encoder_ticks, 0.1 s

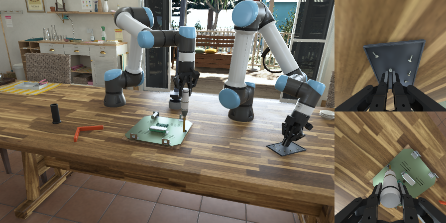R joints 47 21 82 104 90 4, 399 135 994, 2 0 -100, 68 -73 1, 35. L joints -64 4 138 131 73 -125, 383 623 790, 18 -29 -94, 85 52 0, 6. Camera 1522 347 1338, -90 -24 -37, -26 96 1
2581,2286,2981,3226,3076,2091,35,1316,2097,3621,3541,2880,630,6

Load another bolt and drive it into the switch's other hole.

2581,2286,2988,3234,3075,2091,23,1317,2100,3623,3547,2881,630,8
